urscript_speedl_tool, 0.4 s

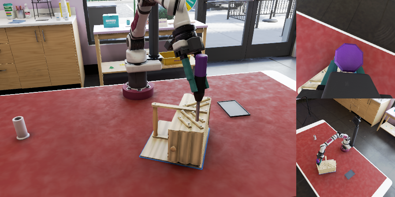R 141 283 639, 25 87 -43, -87 0 -50, 31. Camera 570, -1 45 90, 100 2 0

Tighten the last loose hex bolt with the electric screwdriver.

speedl(in_tool([-0.033, 0.038, -0.008, 0.00, 0.00, 0.00]), a=5)
rq_move(255)
